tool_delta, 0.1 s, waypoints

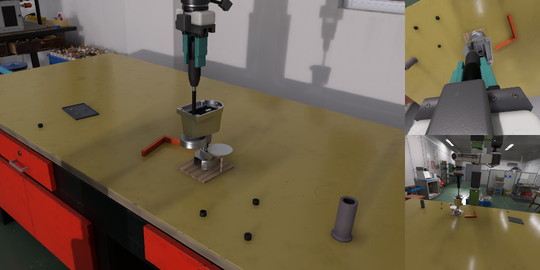R -16 244 962, 0 100 0, -66 0 75, 33. Base. Camera 1346, 1 43 90, 100 -2 0

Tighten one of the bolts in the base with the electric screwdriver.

R500499498500500500468 B500499500
